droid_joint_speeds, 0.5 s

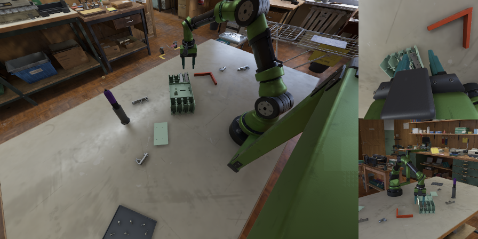R joints 17 42 10 73 -34 78 21, 506 -110 105, -2 -7 -100, -74 -67 6, 52. Camera 31 449 536, 41 -41 -81, -71 -71 0

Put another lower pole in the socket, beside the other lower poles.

[0.08, -0.20, -0.29, 0.38, -0.11, -0.26, 0.50, 0.45]
